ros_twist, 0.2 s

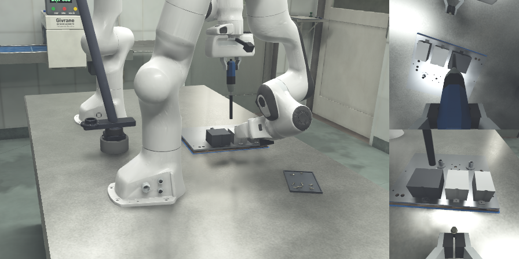R 435 -236 101, 0 89 -45, 100 0 0, 2. L 400 -89 299, 0 -16 -99, -97 -24 4, 30. Camera -304 -1487 591, 36 88 -32, 93 -37 3

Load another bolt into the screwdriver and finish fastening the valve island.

right_twist: {linear: {x: 0.000, y: -0.001, z: 0.000}, angular: {x: 0.00, y: 0.00, z: 0.00}}
right_gripper: {position: 0.000}
left_twist: {linear: {x: 0.082, y: -0.184, z: 0.041}, angular: {x: -0.28, y: -0.01, z: -0.01}}
left_gripper: {position: 0.000}
